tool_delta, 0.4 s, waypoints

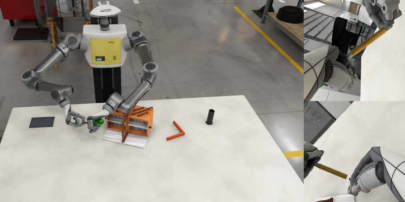R -349 1185 1325, 91 41 -8, -32 55 -77, 0, tips 19 45 123, 19 57 124, 7 47 75, -11 44 67. L -272 1157 1202, -5 74 -67, 89 34 31, 0, tips 23 -65 115, 22 -42 71, 6 -40 72, -10 -39 64. Base. Camera 1333, 3 60 80, 100 -5 0

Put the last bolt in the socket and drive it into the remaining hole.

R501500499474504495500t499503499i500498499m500500500r500500500 L500500499500500500500t502494495i501493490m500490492r499492494 B500500500
